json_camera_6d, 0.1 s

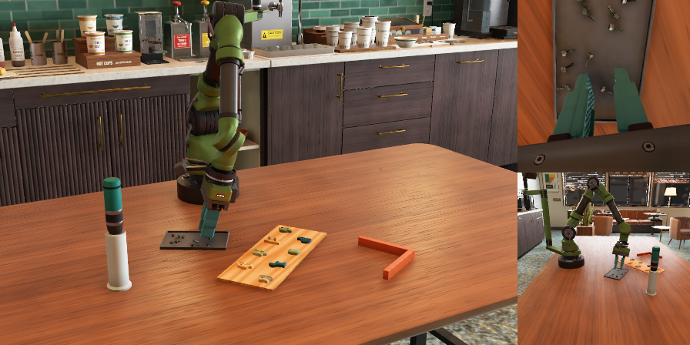R -119 128 1512, -24 91 35, -22 -40 89, 24. Camera 605, 0 -95 -30
{"arm": {"position": [-0.119, 0.128, 1.512], "rotation": [-0.945, -0.142, -0.295, -0.218, -0.400, 0.890], "gripper": 0.024}}

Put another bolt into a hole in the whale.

{"arm": {"position": [-0.119, 0.130, 1.511], "rotation": [-0.913, -0.048, -0.405, -0.357, -0.387, 0.851], "gripper": 0.024}}
